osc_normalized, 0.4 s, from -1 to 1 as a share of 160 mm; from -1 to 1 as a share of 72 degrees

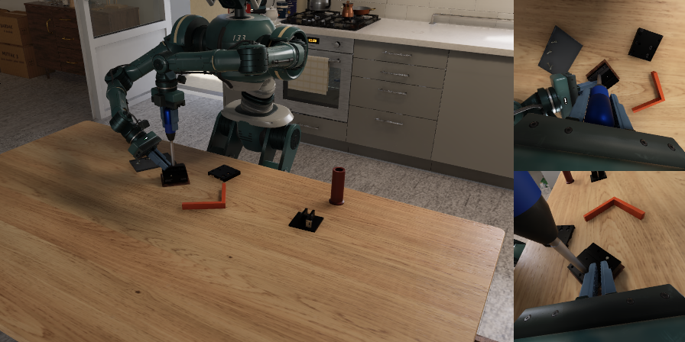R 435 -28 817, -12 77 -62, 99 16 0, 8. L 402 -22 951, 0 0 -100, 10 99 0, 35. Base. Camera 1525 1064 1551, -74 -49 -45, -55 83 0

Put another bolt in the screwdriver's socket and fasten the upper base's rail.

[0.000, 0.000, 0.000, 0.000, 0.000, 0.000, 0.84, -0.001, -0.002, -0.009, 0.002, -0.001, -0.007, 1.00, 0.000, 0.000, 0.000]
